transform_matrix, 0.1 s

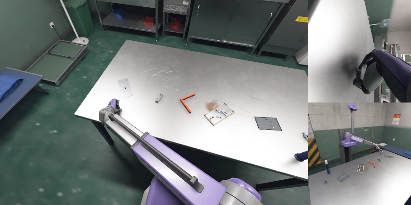R 503 600 7, 52 -40 -75, 61 79 0, 0, tips 18 34 104, 19 59 104, 7 34 79, -8 29 71, -17 31 63. Base. Head 17 55. Camera 24 195 894, 55 17 -82, 29 -96 0
matrix: -0.599 0.607 0.521 0.503 0.456 0.794 -0.402 0.600 -0.658 -0.003 -0.753 0.007; gripper: 0.000; thumb: 0.018 0.034 0.104; index: 0.019 0.059 0.104; middle: 0.007 0.034 0.079; ring: -0.008 0.029 0.071; little: -0.017 0.031 0.063
base: 0.000 0.000 0.000
head: 0.297 0.960

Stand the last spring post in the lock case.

matrix: -0.500 0.607 0.617 0.504 0.387 0.794 -0.468 0.599 -0.775 0.005 -0.632 0.007; thumb: 0.018 0.035 0.103; index: 0.020 0.056 0.103; ring: -0.008 0.030 0.070; little: -0.016 0.031 0.064
